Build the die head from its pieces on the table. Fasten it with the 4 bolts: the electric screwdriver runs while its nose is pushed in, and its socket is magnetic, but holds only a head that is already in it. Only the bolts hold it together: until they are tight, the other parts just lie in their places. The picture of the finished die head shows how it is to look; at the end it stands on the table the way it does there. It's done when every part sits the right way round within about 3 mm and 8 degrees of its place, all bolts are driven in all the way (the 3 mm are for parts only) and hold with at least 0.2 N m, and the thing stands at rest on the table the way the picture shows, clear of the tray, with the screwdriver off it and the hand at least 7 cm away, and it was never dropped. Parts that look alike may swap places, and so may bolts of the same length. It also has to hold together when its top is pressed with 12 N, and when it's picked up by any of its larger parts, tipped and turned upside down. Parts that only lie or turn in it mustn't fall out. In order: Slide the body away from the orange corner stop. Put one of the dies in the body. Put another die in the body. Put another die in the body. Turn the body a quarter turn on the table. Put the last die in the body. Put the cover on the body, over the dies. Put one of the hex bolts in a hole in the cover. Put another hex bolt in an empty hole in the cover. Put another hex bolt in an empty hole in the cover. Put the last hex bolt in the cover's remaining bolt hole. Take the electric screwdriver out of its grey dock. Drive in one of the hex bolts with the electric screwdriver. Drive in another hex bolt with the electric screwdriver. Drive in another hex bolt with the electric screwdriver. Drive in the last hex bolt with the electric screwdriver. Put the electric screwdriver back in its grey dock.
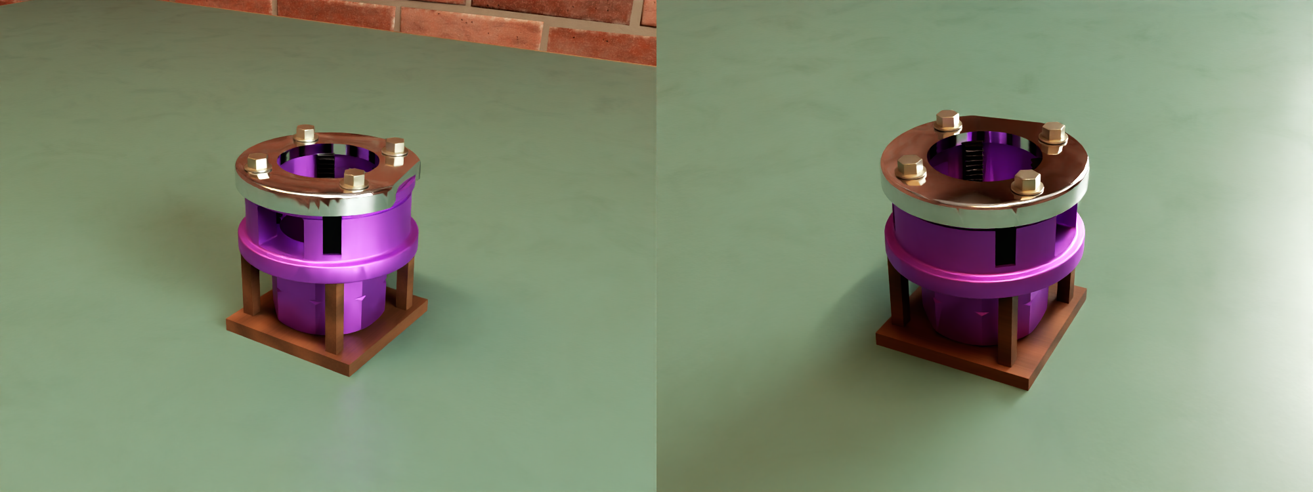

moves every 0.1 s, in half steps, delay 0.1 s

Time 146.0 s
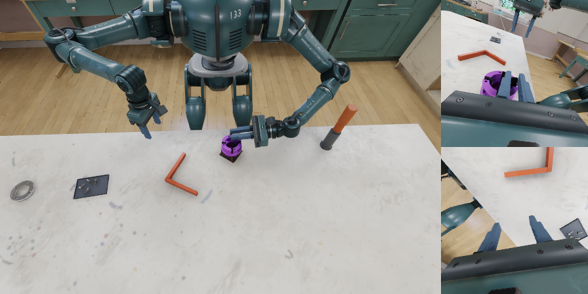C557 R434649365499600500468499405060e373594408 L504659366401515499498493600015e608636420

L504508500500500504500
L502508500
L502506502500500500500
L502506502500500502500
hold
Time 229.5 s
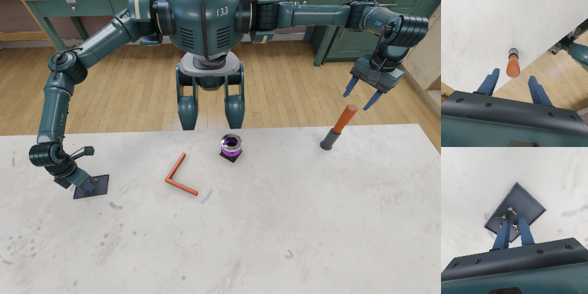C557 R375679324501600499588499453021e371607398 L602621368499600500442500582061e615589437

hold
R500500500
hold
hold
R498500500500500500479
hold
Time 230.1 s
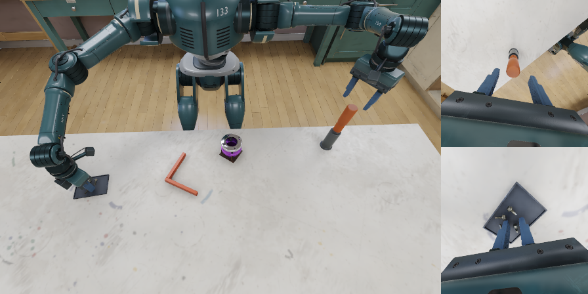C557 R375680324501600499588499453021e372608398 L602621368499600500442500582061e615589437

R500500500
hold
hold
hold
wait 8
R500488500
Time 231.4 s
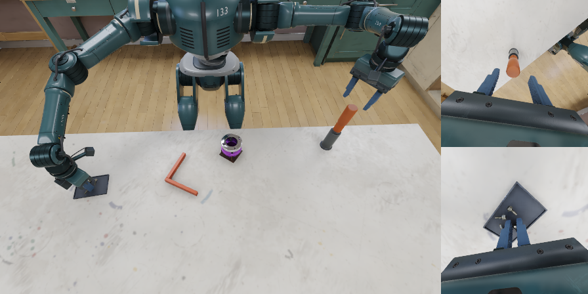C557 R375680324501600499588499453011e372608398 L602621368499600500442500582061e615589437

R500466500502502498500
R506440503502508496500
R521422510503514494500
R542426516505518489500
R567452521505520487500
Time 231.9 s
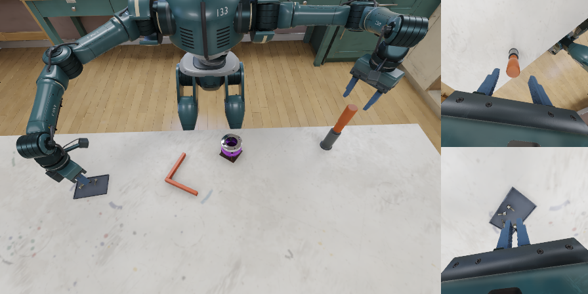C557 R380664326506600500583496445011e369602400 L602621368499600500442500582061e615589437

R587476525505522487500
R593490528507522487500e494494505
R598500532507520487500 Le500500500
R600504530507520487500e504506498
R600504532507520487500
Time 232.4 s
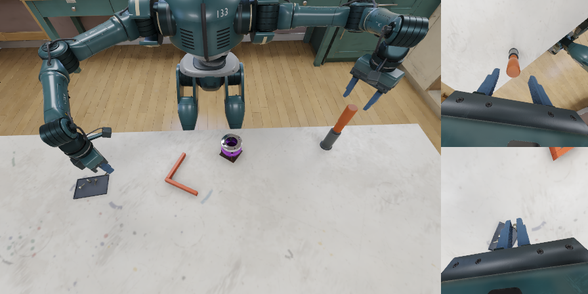C557 R403661333516599503571491431011e367600402 L602621368499600500442500582061e615590437

R598504532509520489500
R596496530509520489500
R598496530509520487500
R600498532509518487500
R602498532510518485500
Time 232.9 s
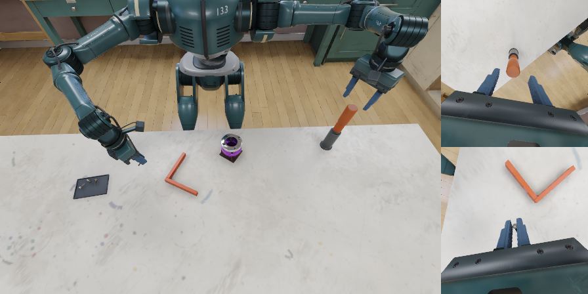C557 R432661342529596507554490417011e371604398 L602621368499600500442500582061e615589438

R602494530510518483500e520506482
R598490532512518483500
R596486530512516481500
R597486528514514478500
R597484528514514478500
